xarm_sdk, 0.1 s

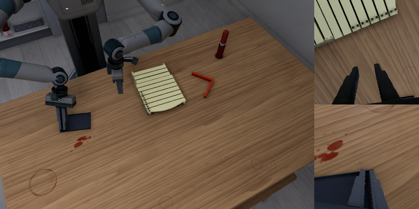R 606 -300 27, 41 -28 -87, -56 -83 0, 8. L 577 20 115, 0 0 -100, 94 -34 0, 36. Base. Camera 1363 -198 1133, -50 27 -82, 46 89 2
right.set_servo_cartesian([606.3, -300.4, 26.5, -179.8, -30.0, -34.4])
right.set_gripper_position(53)
left.set_servo_cartesian([576.9, 20.1, 115.0, 179.8, 0.0, 70.1])
left.set_gripper_position(240)
base.move(0.0, 0.0, 0.0)

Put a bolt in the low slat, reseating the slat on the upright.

right.set_servo_cartesian([606.5, -300.4, 21.3, -179.8, -30.0, -36.1])
right.set_gripper_position(60)
left.set_servo_cartesian([577.0, 20.0, 115.0, 179.8, 0.0, 70.1])
